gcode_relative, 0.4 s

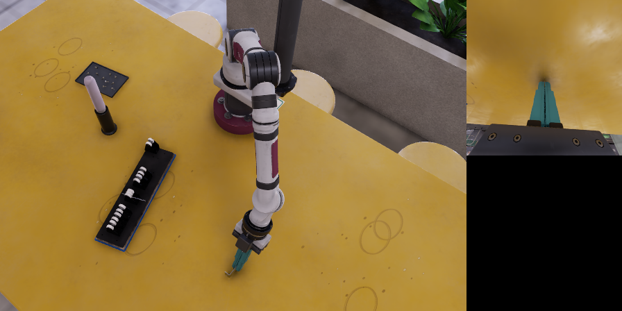R 395 296 781, 41 -1 -91, 1 100 -1, 0. Camera 673 495 1875, -41 -32 -85, -62 79 0

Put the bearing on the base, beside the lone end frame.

G91 G1 X-7.5 Y-33.7 Z26.4 A-7.8 B2.0 C5.4 S0.1
